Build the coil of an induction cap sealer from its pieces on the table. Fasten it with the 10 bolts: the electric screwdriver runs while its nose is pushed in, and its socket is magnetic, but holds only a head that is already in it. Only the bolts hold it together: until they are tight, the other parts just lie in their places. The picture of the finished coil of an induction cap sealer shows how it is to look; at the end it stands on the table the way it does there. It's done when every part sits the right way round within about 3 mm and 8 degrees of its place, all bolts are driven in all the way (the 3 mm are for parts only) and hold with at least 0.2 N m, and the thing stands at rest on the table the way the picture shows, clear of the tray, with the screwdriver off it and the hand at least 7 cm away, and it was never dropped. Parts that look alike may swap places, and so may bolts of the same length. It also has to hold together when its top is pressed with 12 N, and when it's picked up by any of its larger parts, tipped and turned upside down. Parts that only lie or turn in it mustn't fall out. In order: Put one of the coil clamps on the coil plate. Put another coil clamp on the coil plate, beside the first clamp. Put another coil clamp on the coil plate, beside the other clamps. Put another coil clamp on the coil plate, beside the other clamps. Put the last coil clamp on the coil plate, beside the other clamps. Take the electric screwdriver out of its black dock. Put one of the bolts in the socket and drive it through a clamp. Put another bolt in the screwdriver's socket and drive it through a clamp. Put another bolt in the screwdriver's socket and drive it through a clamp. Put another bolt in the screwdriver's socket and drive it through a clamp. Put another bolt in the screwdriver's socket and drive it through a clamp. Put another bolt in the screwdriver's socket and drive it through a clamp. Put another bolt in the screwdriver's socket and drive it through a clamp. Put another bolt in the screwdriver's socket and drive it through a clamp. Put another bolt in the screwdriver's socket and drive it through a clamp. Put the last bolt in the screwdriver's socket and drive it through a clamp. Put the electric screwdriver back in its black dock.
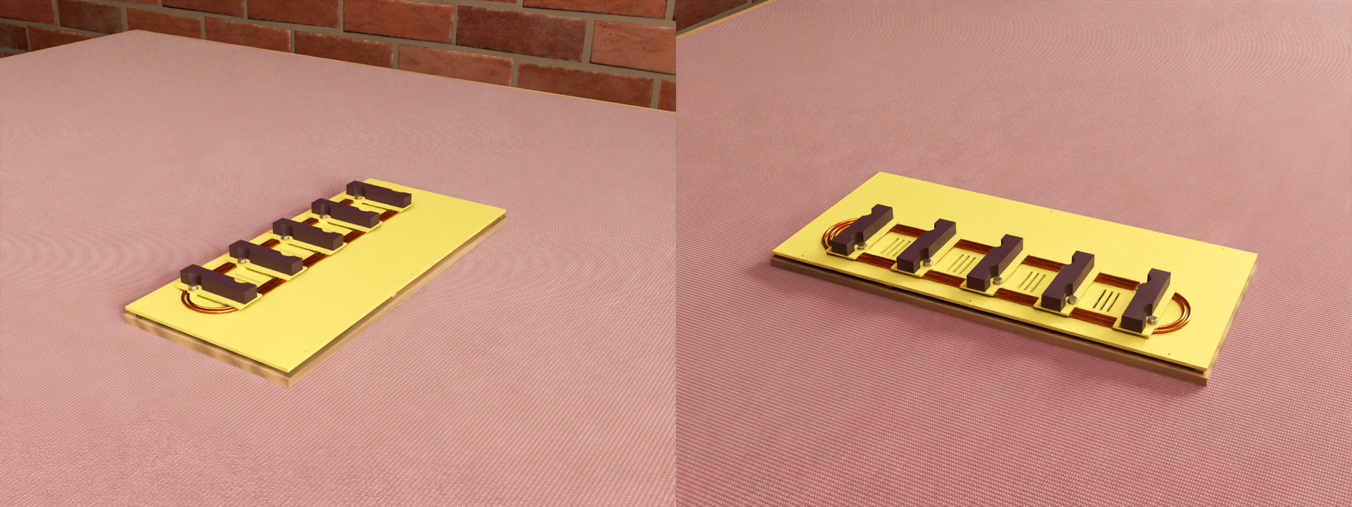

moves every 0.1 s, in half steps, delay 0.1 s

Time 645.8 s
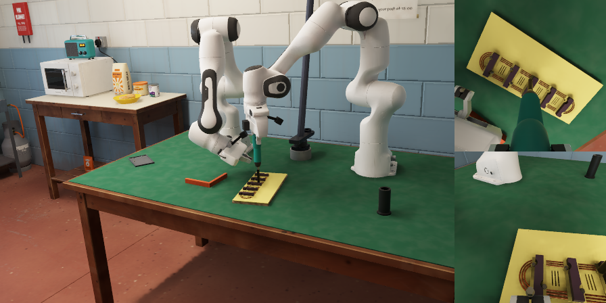C518 R515663721586546478476498403002e485529772 L521634690500600501521501402034e620521710

R523546486 L503506500
R507542493 L501510501
R500528497
R499512499
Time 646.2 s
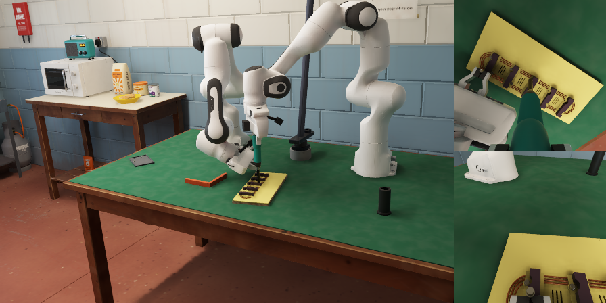C518 R523672716587544477475500403002e486536762 L521635690500600500521500402034e620521710

R499504499
R500504500
R500504500
R501504499
